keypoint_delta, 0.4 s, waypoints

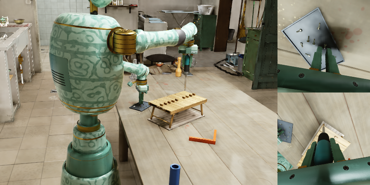R 307 459 1806, 1 100 0, 100 -1 -5, 31. L 32 721 1834, 0 100 0, -27 0 96, 10. Base. Camera 1507, 1 34 94, 100 -2 0

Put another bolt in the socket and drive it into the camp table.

R501499501529500498467501501 L500502500500500500500500500 B500500500
